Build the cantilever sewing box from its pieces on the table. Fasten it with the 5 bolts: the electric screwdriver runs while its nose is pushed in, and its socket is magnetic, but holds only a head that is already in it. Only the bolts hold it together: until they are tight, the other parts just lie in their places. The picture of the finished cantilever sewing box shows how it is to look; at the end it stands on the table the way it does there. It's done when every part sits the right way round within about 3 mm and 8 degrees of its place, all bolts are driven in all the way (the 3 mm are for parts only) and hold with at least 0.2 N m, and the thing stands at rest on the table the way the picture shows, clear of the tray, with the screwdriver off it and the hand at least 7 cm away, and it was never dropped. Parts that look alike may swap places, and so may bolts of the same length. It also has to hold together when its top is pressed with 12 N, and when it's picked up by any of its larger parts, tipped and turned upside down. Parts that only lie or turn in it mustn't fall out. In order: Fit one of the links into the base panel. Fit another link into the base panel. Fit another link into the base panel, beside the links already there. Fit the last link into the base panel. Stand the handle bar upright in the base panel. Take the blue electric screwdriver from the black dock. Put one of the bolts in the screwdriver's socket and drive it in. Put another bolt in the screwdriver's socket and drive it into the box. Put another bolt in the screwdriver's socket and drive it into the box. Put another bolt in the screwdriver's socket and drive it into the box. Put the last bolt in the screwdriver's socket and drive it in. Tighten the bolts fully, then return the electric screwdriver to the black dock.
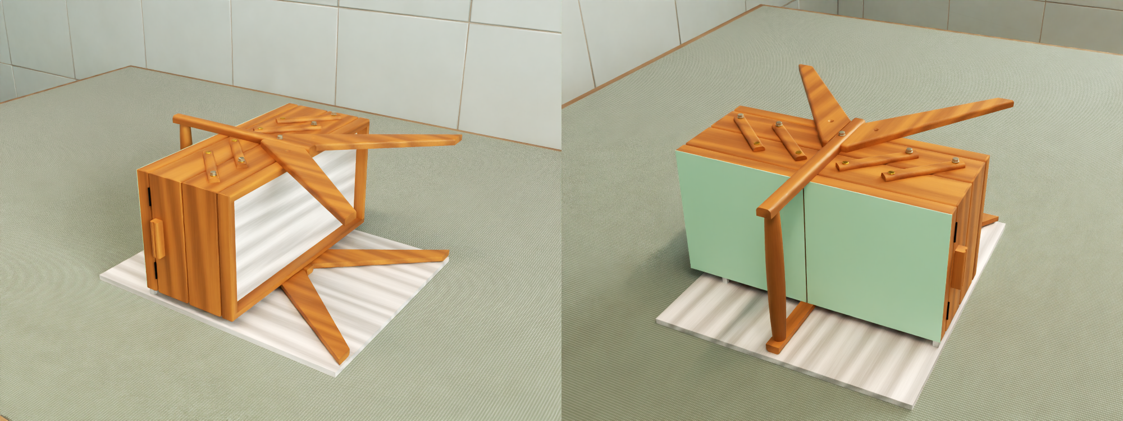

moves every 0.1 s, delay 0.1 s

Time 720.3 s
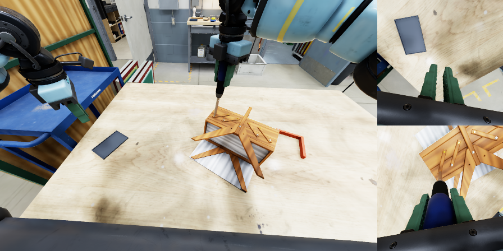C548 R529557350501600500560499420034e575514291 L420569317501600499560499420012e367536266 E503548

R498503501
R499503501
R500502500
R500501499
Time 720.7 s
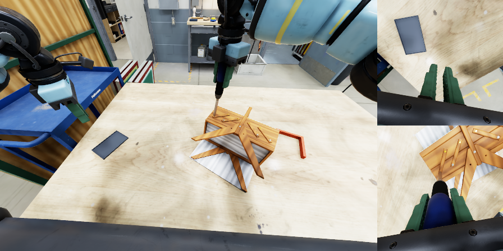C548 R528558350501600500560499420034e575515291 L420569317501600499560499420012e367536266 E503548

R500501499
hold
R499500500
hold
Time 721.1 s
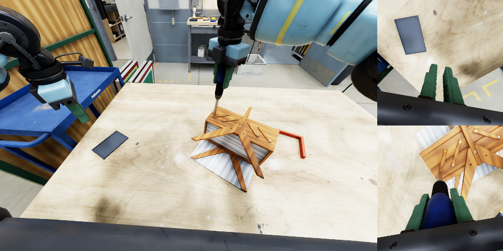C548 R528559350501600500560499420034e575515291 L420569317501600499560499420012e367536266 E503548

R499500499
R500500498
hold
R501501500
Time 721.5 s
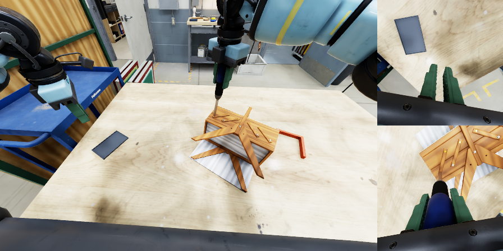C548 R528558350502600500560499420034e575515291 L420569317501600499560499420012e367536266 E503548

hold
R500501501
R499501501
R499501500
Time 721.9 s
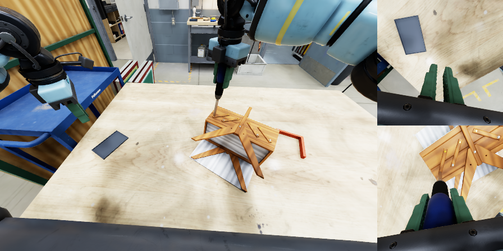C548 R528559351501600500560499420034e575515291 L420569317501600499560499420012e367536266 E503548

R498502499
R499502499
R500502499
R501504499
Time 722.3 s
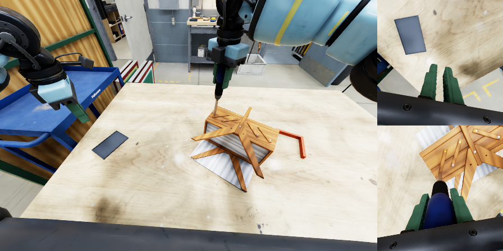C548 R528559350502600500560499420034e575515291 L420569317501600499560499420012e367536266 E503548

R501507499
R501508499
hold
hold
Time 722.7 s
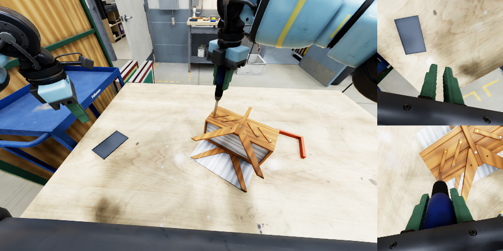C548 R528560350501600501561500420034e576515292 L420569318501600499560499420012e367536266 E503548

R500505500
hold
hold
hold
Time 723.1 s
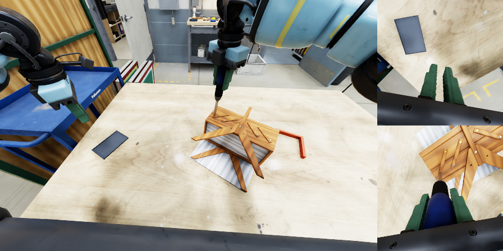C548 R528560350501600501560500420034e576516292 L420569318501600499560499420012e367536266 E503548

hold
hold
hold
hold
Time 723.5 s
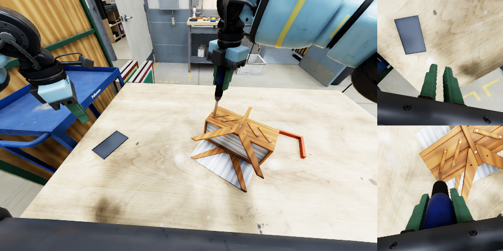C548 R528560350501600501560500420034e576516292 L420569318501600499560499420012e367536266 E503548

hold
hold
hold
hold
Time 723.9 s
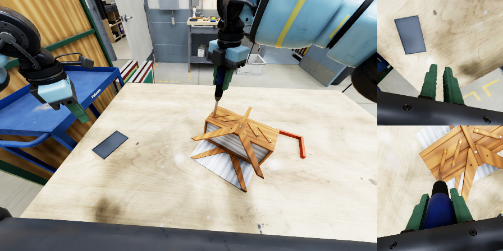C548 R528560350501600501560500420034e576516292 L420569318501600499560499420012e367536266 E503548

hold
hold
hold
hold
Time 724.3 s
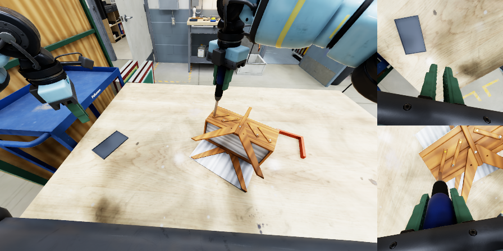C548 R528560350501600501560500420034e576516292 L420569318501600499560499420012e367536266 E503548

hold
hold
hold
hold
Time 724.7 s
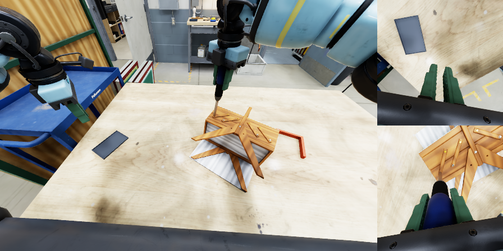C548 R528560350501600501560500420034e576516292 L420569318501600499560499420012e367536266 E503548

hold
hold
hold
hold
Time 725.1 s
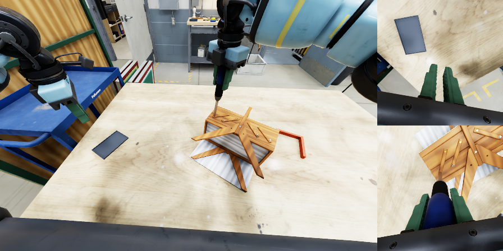C548 R528560350501600501560500420034e576516292 L420569318501600499560499420012e367536266 E503548

hold
hold
hold
hold
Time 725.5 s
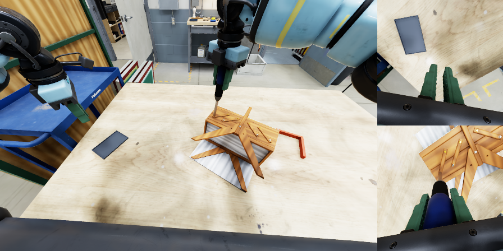C548 R528560350501600501560500420034e576516292 L420569318501600499560499420012e367536266 E503548

hold
hold
hold
hold
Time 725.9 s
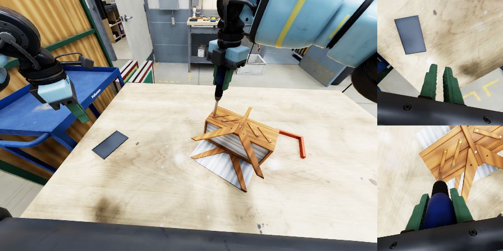C548 R528560350501600501560500420034e576516292 L420569318501600499560499420012e367536266 E503548

hold
hold
hold
hold
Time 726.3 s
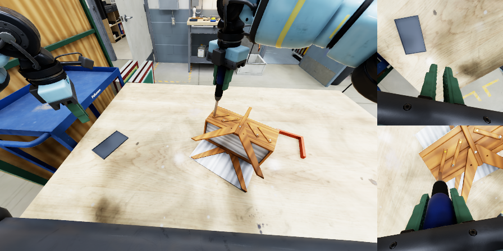C548 R528560350501600501560500420034e576516292 L420569318501600499560499420012e367536266 E503548

hold
hold
hold
hold
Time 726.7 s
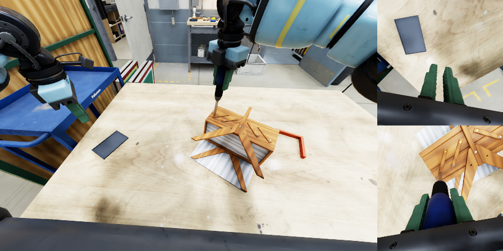C548 R528560350501600501560500420034e576516292 L420569318501600499560499420012e367536266 E503548

hold
hold
hold
hold
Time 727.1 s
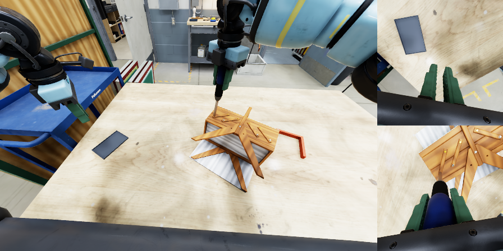C548 R528560350501600501560500420034e576516292 L420569318501600499560499420012e367536266 E503548

hold
hold
hold
hold
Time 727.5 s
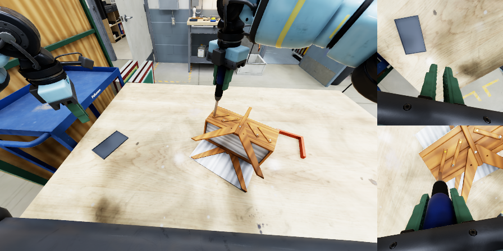C548 R528560350501600501560500420034e576516292 L420569318501600499560499420012e367536266 E503548

hold
hold
hold
hold
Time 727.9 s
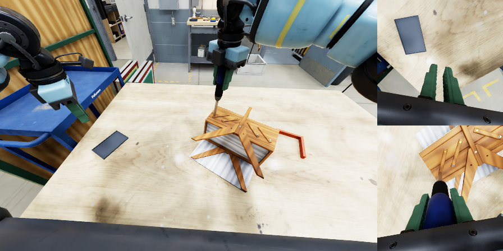C548 R528560350501600501560500420034e576516292 L420569318501600499560499420012e367536266 E503548

hold
hold
hold
hold
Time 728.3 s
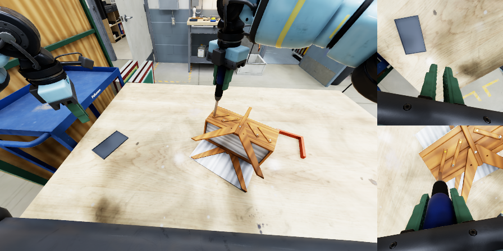C548 R528560350501600501560500420034e576516292 L420569318501600499560499420012e367536266 E503548

hold
hold
hold
hold
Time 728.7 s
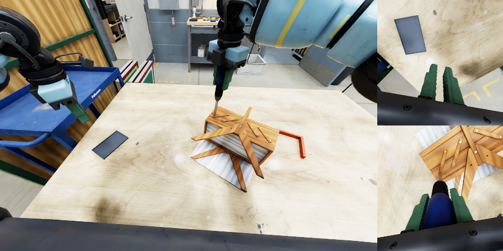C548 R528560350501600501560500420034e576516292 L420569318501600499560499420012e367536266 E503548

hold
hold
hold
hold
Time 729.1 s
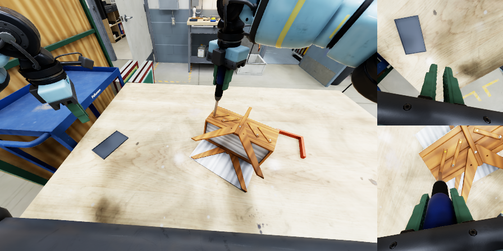C548 R528560350501600501560500420034e576516292 L420569318501600499560499420012e367536266 E503548

hold
hold
hold
hold
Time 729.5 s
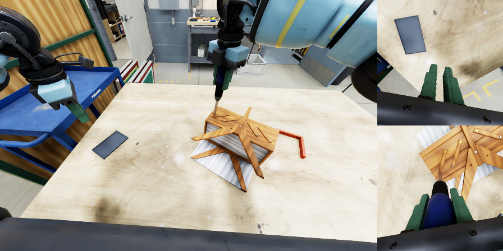C548 R528560350501600501560500420034e576516292 L420569318501600499560499420012e367536266 E503548

hold
hold
hold
hold
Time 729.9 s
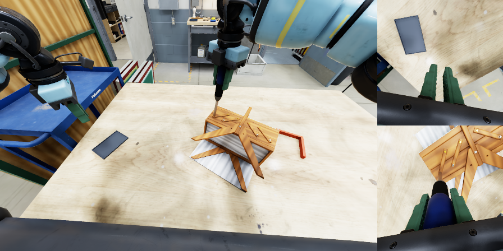C548 R528560350501600501560500420034e576516292 L420569318501600499560499420012e367536266 E503548

hold
hold
hold
hold
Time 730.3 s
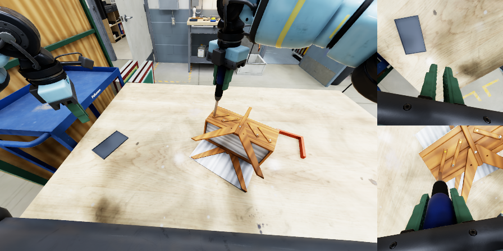C548 R528560350501600501560500420034e576516292 L420569318501600499560499420012e367536266 E503548

hold
hold
hold
hold
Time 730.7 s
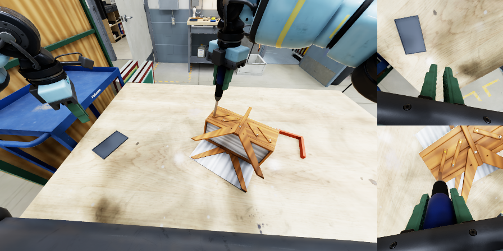C548 R528560350501600501560500420034e576516292 L420569318501600499560499420012e367536266 E503548

hold
hold
hold
hold
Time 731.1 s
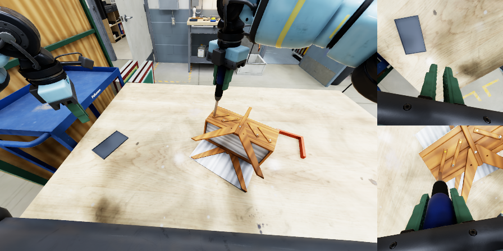C548 R528560350501600501560500420034e576516292 L420569318501600499560499420012e367536266 E503548

hold
hold
hold
hold
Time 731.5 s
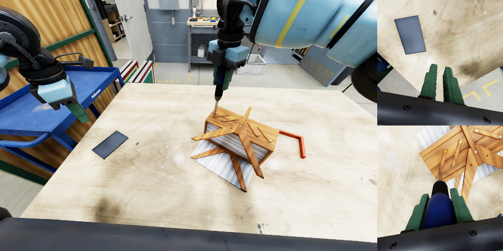C548 R528560350501600501560500420034e576516292 L420569318501600499560499420012e367536266 E503548

hold
hold
hold
hold
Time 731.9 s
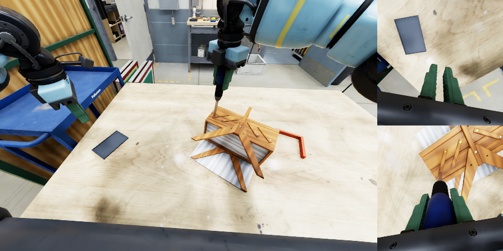C548 R528560350501600501560500420034e576516292 L420569318501600499560499420012e367536266 E503548

hold
hold
hold
hold
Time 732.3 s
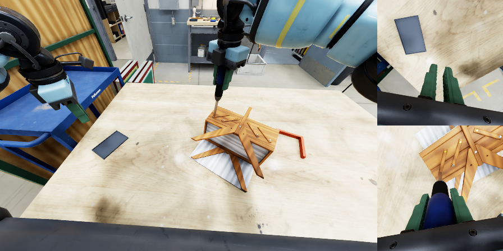C548 R528560350501600501560500420034e576516292 L420569318501600499560499420012e367536266 E503548

hold
hold
hold
hold
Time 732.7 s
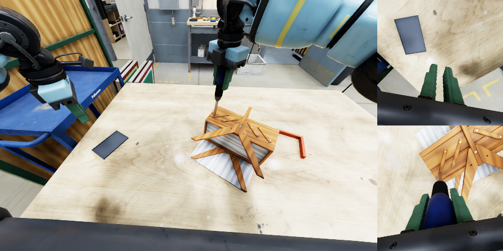C548 R528560350501600501560500420034e576516292 L420569318501600499560499420012e367536266 E503548

hold
hold
hold
hold
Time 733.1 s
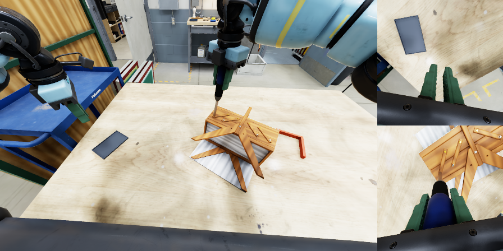C548 R528560350501600501560500420034e576516292 L420569318501600499560499420012e367536266 E503548

hold
hold
hold
hold
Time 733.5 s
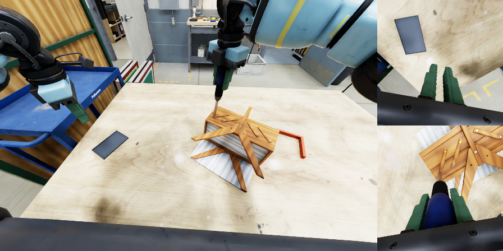C548 R528560350501600501560500420034e576516292 L420569318501600499560499420012e367536266 E503548

hold
hold
hold
hold
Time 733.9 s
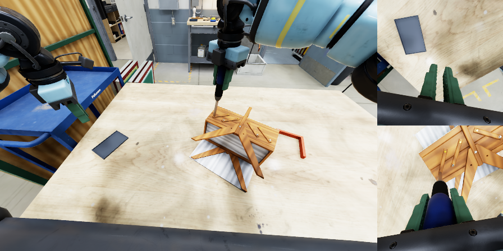C548 R528560350501600501560500420034e576516292 L420569318501600499560499420012e367536266 E503548

hold
hold
hold
hold
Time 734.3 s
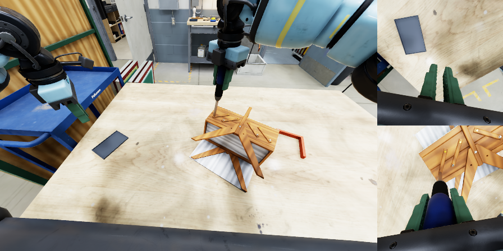C548 R528560350501600501560500420034e576516292 L420569318501600499560499420012e367536266 E503548

hold
hold
hold
hold
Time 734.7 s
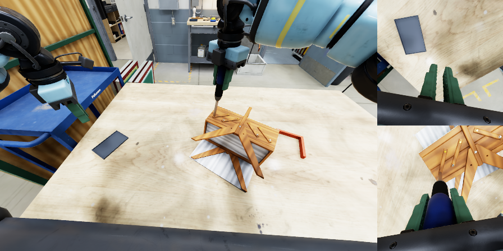C548 R528560350501600501560500420034e576516292 L420569318501600499560499420012e367536266 E503548

hold
hold
hold
hold
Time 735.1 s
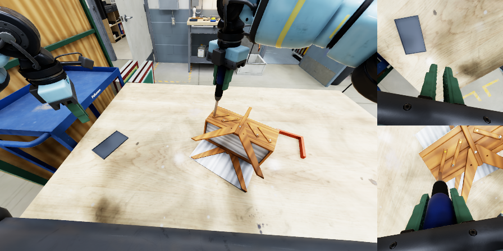C548 R528560350501600501560500420034e576516292 L420569318501600499560499420012e367536266 E503548

hold
hold
hold
hold
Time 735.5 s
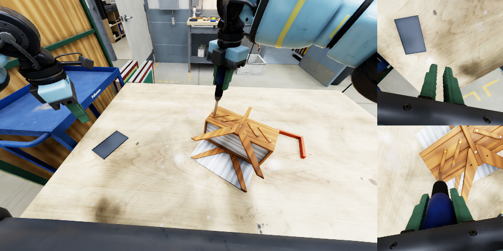C548 R528560350501600501560500420034e576516292 L420569318501600499560499420012e367536266 E503548

hold
hold
hold
hold
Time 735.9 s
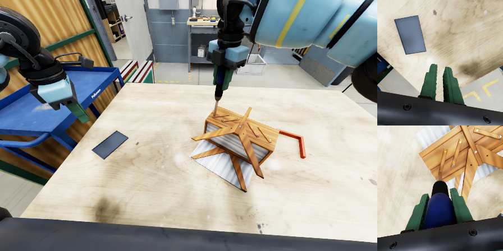C548 R528560350501600501560500420034e576516292 L420569318501600499560499420012e367536266 E503548

hold
hold
hold
hold
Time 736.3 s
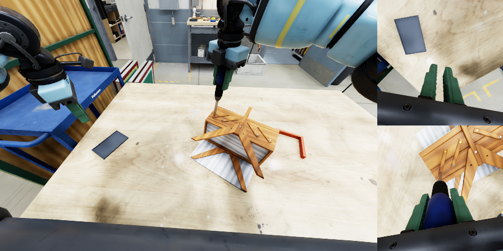C548 R528560350501600501560500420034e576516292 L420569318501600499560499420012e367536266 E503548

hold
hold
hold
hold
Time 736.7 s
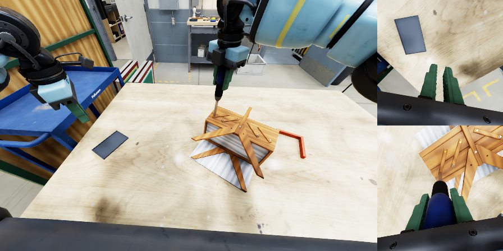C548 R528560350501600501560500420034e576516292 L420569318501600499560499420012e367536266 E503548

hold
hold
hold
hold
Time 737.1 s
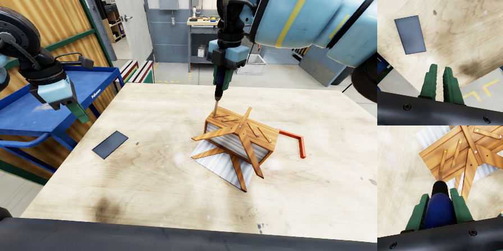C548 R528560350501600501560500420034e576516292 L420569318501600499560499420012e367536266 E503548

hold
hold
hold
hold
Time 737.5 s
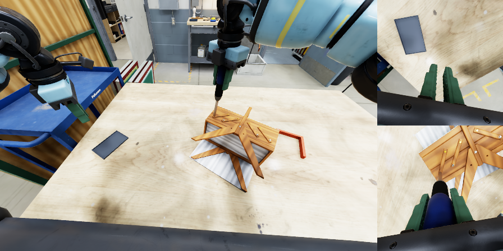C548 R528560350501600501560500420034e576516292 L420569318501600499560499420012e367536266 E503548

hold
hold
hold
hold
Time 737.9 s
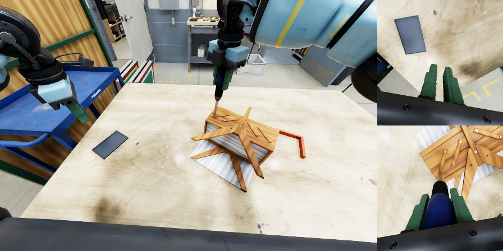C548 R528560350501600501560500420034e576516292 L420569318501600499560499420012e367536266 E503548

hold
hold
hold
hold
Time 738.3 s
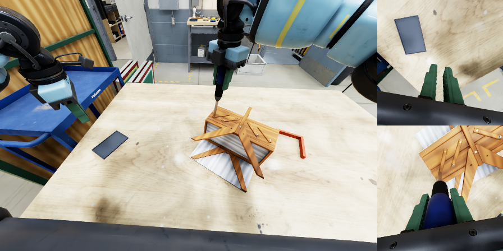C548 R528560350501600501560500420034e576516292 L420569318501600499560499420012e367536266 E503548

hold
hold
hold
hold
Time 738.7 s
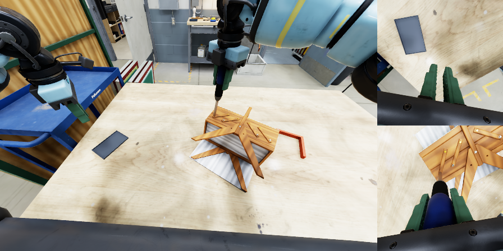C548 R528560350501600501560500420034e576516292 L420569318501600499560499420012e367536266 E503548

hold
hold
hold
hold
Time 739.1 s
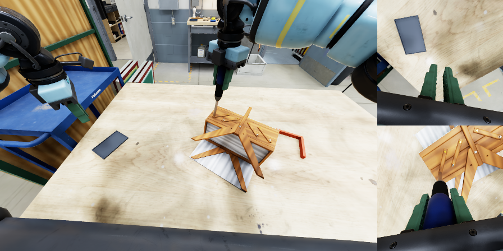C548 R528560350501600501560500420034e576516292 L420569318501600499560499420012e367536266 E503548

hold
hold
hold
hold
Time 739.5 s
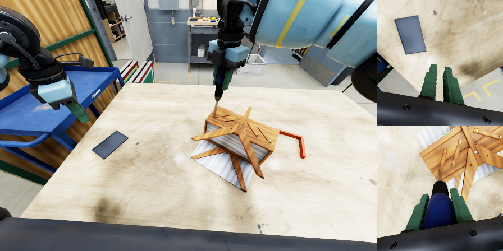C548 R528560350501600501560500420034e576516292 L420569318501600499560499420012e367536266 E503548

hold
hold
hold
hold
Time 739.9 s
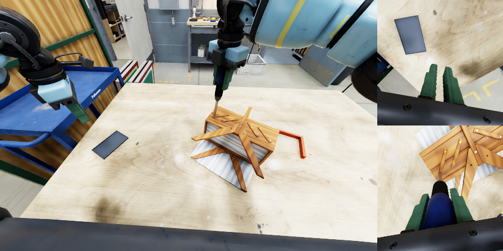C548 R528560350501600501560500420034e576516292 L420569318501600499560499420012e367536266 E503548

hold
hold
hold
hold
